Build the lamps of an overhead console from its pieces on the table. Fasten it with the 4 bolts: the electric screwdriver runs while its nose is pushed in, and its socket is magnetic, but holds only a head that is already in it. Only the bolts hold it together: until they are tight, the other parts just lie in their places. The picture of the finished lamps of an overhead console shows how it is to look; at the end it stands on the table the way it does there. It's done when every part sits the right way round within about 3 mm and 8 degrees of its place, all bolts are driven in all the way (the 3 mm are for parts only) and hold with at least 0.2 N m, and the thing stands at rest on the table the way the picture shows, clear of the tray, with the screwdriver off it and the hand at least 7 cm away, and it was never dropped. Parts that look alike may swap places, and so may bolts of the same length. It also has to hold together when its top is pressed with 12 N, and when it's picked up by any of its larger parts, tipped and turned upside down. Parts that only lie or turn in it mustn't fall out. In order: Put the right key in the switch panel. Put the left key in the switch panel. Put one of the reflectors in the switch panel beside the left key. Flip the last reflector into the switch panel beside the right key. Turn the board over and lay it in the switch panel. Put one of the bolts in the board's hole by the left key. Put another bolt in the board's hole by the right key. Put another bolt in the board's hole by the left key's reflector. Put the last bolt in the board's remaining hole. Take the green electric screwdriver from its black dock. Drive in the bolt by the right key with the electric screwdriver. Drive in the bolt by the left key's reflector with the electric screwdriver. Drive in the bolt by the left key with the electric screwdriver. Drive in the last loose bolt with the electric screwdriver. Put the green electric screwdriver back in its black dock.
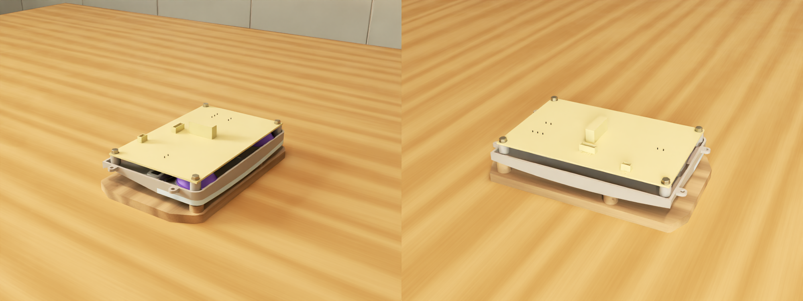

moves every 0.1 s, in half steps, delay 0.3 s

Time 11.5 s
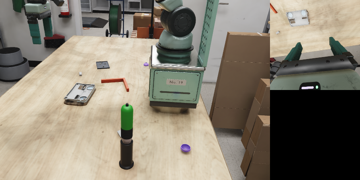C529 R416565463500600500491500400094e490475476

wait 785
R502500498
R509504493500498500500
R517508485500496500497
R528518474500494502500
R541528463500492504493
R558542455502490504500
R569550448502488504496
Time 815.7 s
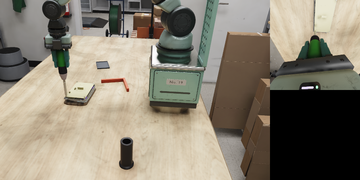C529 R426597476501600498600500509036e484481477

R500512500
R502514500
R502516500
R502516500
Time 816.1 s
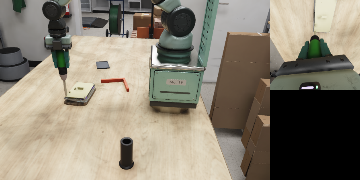C529 R426598476501600498600499509036e483481477

R502518500
R502520500
R502522500
hold
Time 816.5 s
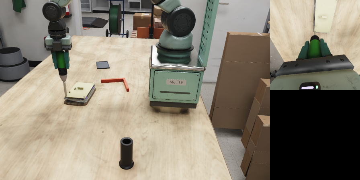C529 R426599476500600498600500509036e483482477

R502522500
hold
hold
R502524498
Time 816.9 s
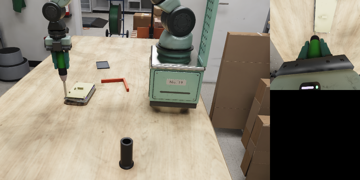C529 R426599476501600498600499509036e483482477

hold
hold
R502524500
hold
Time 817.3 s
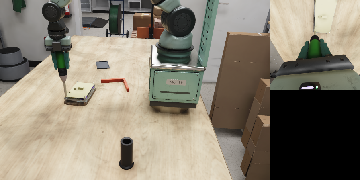C529 R426599476501600498600499509036e482482477

hold
R504524500
hold
hold
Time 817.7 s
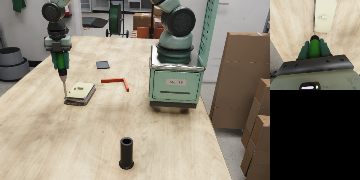C529 R426599476501600498600499509036e482482477

R502524500
hold
hold
hold
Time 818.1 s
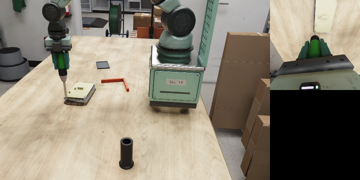C529 R426599476501600498600499509036e482482477

hold
hold
hold
hold
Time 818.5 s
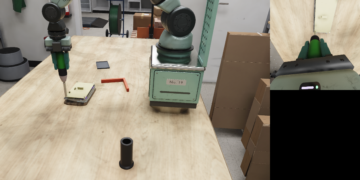C529 R426599476501600498600499509036e482482477

hold
hold
hold
hold
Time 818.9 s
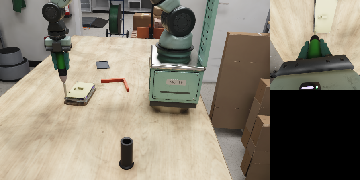C529 R426599476501600498600499509036e482482477

hold
hold
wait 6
R502520500
R502510500
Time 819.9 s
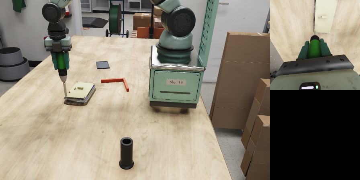C529 R426599476501600498600499509036e482482477

R502502500
R502496500
R502492500
R502494502
hold
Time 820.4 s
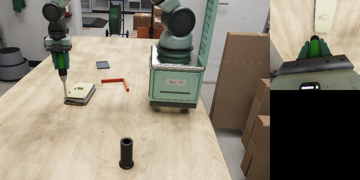C529 R426599476501600498600500509036e482482477

hold
hold
hold
hold
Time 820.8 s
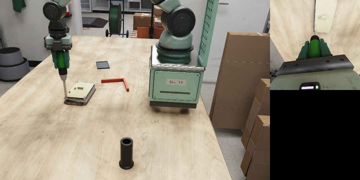C529 R426598476500600498600500509036e483481478

hold
hold
hold
hold
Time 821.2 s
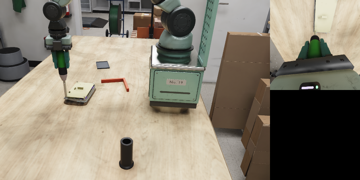C529 R426598476500600498600500509036e483481478

hold
hold
hold
hold
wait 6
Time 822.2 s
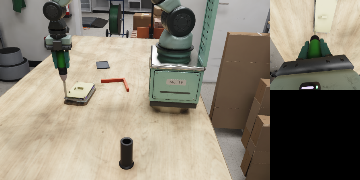C529 R426598476500600498600500509036e483481478

hold
hold
hold
hold
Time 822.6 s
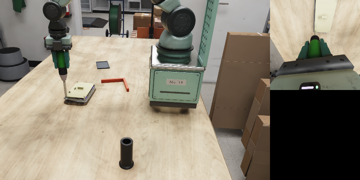C529 R426598476500600498600500509036e483481478

hold
hold
hold
hold
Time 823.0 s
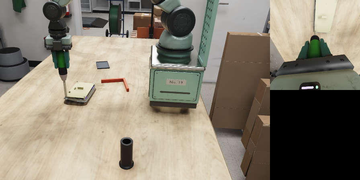C529 R426598476500600498600500509036e483481478

hold
R506498503498500502500
R511498507495500506500
R523500516489500515500
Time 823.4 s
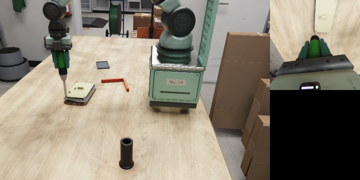C529 R426598476500600498600500509036e483481478

R532504525482500523500
R537506531480500526500
R540508530480500526500
R538510527482500523500
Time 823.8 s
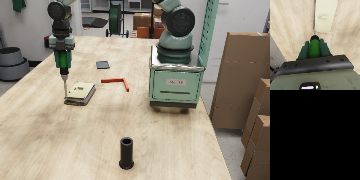C529 R429598477494600493599507509036e486479482

R534510523484500521500
R529506519486500519500
R521498514489500515500
R513486509493500509500
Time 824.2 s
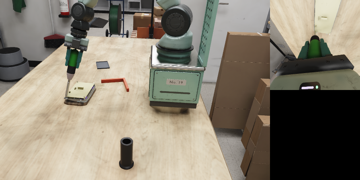C529 R436600483473594478596528506036e493475505

R507472507
R505464508502500496500
R512466525511500489500
R518472542518500481500e516454403
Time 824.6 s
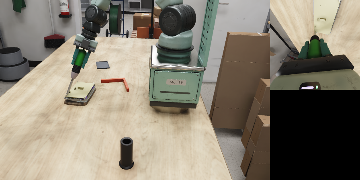C529 R440600486463589472592539503036e499478523

R525476554522502476500
R529478559524502472500
R533478561525502468500
R535480557523500468500
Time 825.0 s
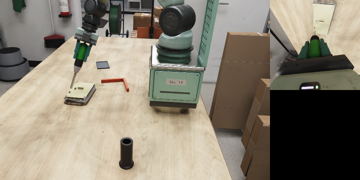C529 R443594491470593478595532506036e503471512

R532484551518500473500
R525492536514500479500
R514498519
R505502506503500494500
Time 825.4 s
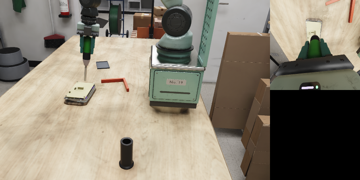C529 R450590503491599493599510508036e504467497

R502500502
hold
hold
hold
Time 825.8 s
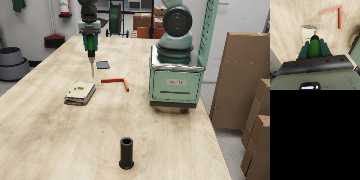C529 R453589508500600499600500509036e503467495

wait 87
R500502500
R500506500
R502512498
R502518496502500500500
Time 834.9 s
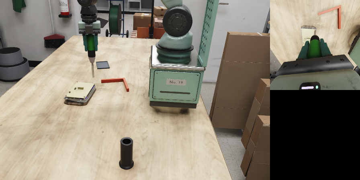C529 R453589508501600499600499509036e503467495

R502522496
R502520496
R502514498
R500510500
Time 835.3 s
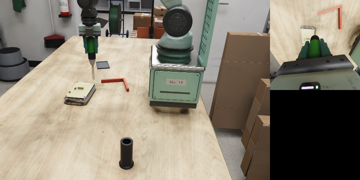C529 R453593507501600500600499509036e501468495

hold
R500500500
R500498500
hold
